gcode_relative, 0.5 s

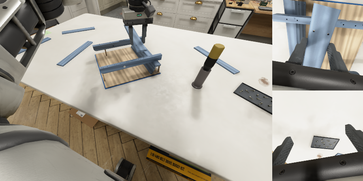R 375 -309 180, 25 0 -97, 0 100 0, 110. L 571 242 159, 0 0 -100, -63 78 0, 43. Base. Head 25 49. Camera 111 33 403, 59 28 -76, 42 -91 0

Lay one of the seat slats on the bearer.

T2 G91 G1 X-0.1 Y-0.1 Z-37.8 A0.0 B0.3 C6.6 S29.7
